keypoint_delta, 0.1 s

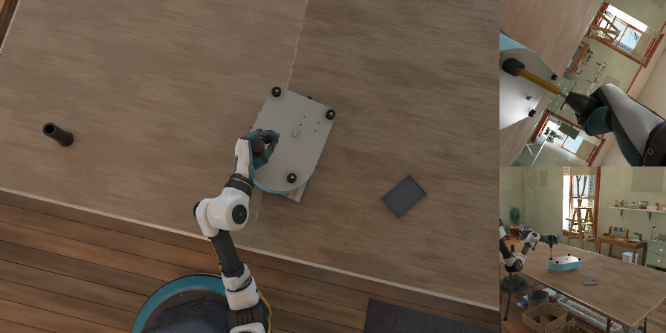R 59 1018 262, 83 25 50, -52 4 85, 0, tips 15 44 121, 21 49 125, 5 47 123, -13 47 121, -28 52 109. Base. Camera 1259, 0 98 19, 100 0 0

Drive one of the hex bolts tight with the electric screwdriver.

R499499500499502500499502500t510517493i498478488m500496498r500501500l500500500 B500500500
